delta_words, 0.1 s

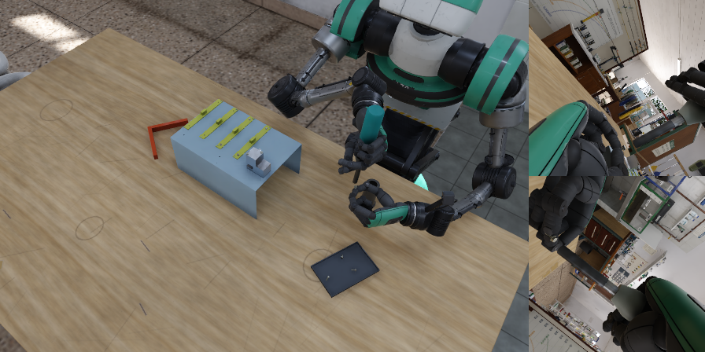R 159 676 557, -73 11 -67, 68 14 -72, 0, tips 15 51 120, 23 45 124, 5 36 118, -10 39 72, -22 38 69. L 200 804 601, -71 -22 66, 68 0 73, 0, tips 18 -39 106, 19 -51 108, 7 -44 67, -10 -41 60, -22 -41 54. Base. Camera 1013, -1 78 62, 100 1 0

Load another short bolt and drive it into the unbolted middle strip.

R right 3 near 3 tipaway 1 ccw 3 tipright 1t514525484i491476485m499495496r500501494l502502491 L right 0 tipaway 0t500498499i501503498m500500500r500500500l500500500 B500500500
